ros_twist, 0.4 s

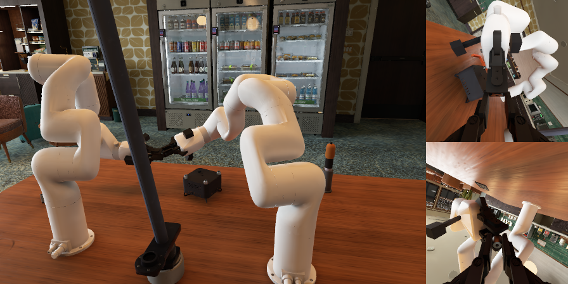R 469 156 166, -56 79 -26, -70 -62 -37, 16. L 445 197 155, 1 -100 -2, -45 -3 89, 26. Camera -569 -264 582, 92 20 -33, 21 -98 -2

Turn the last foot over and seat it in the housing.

right_twist: {linear: {x: 0.014, y: -0.020, z: 0.006}, angular: {x: -0.03, y: -0.03, z: 0.00}}
right_gripper: {position: 0.007}
left_twist: {linear: {x: -0.011, y: 0.031, z: -0.005}, angular: {x: 0.03, y: 0.00, z: 0.00}}
left_gripper: {position: 0.026}
